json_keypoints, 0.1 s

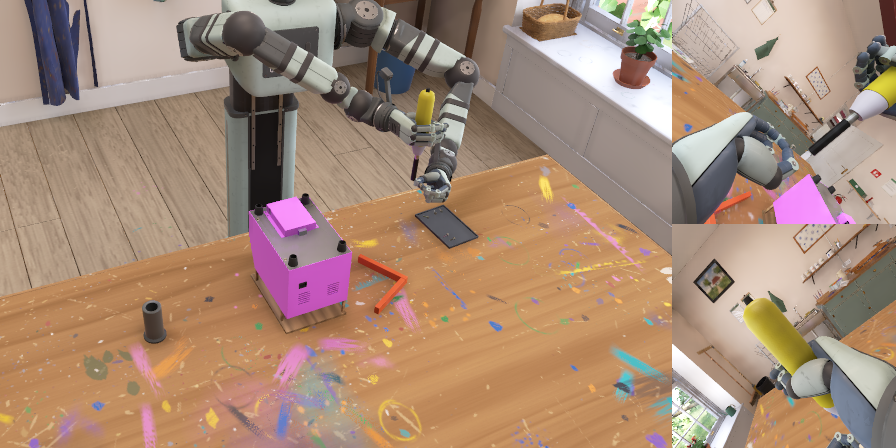R 596 183 395, 38 92 4, 92 -38 0, 0, tips 12 46 97, 18 40 104, 4 34 101, -10 36 100. L 586 154 233, 24 -95 21, -97 -24 0, 0, tips 16 -34 90, 16 -45 91, 6 -38 53, -8 -36 47. Base. Camera 1753 -579 1218, -71 32 -63, 37 93 7
{"right": {"points": [550.6, 71.8, 390.6, 586.9, 186.5, 394.8, 605.4, 178.9, 394.8], "thumb": [11.8, 46.0, 97.4], "index": [17.6, 39.6, 103.7], "middle": [3.9, 34.2, 101.3], "ring": [-9.7, 36.0, 100.4]}, "left": {"points": [558.0, 268.1, 208.3, 576.7, 151.8, 233.3, 596.1, 156.7, 233.3], "thumb": [15.5, -34.4, 89.7], "index": [15.8, -44.7, 91.3], "middle": [5.6, -37.7, 52.7], "ring": [-8.5, -35.8, 47.2]}, "base": [0.0, 0.0, 0.000]}

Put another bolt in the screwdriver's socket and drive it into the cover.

{"right": {"points": [550.2, 73.7, 387.8, 588.4, 187.8, 391.9, 607.1, 179.7, 391.8], "thumb": [16.5, 63.9, 86.5], "index": [15.7, 22.0, 93.9], "middle": [4.6, 31.6, 99.6], "ring": [-9.7, 34.5, 99.4]}, "left": {"points": [557.7, 267.5, 208.9, 576.3, 151.2, 233.7, 595.7, 156.0, 233.7], "thumb": [16.0, -38.6, 87.4], "index": [16.5, -40.1, 88.8], "ring": [-8.4, -35.1, 47.4]}, "base": [0.0, 0.1, 0.000]}
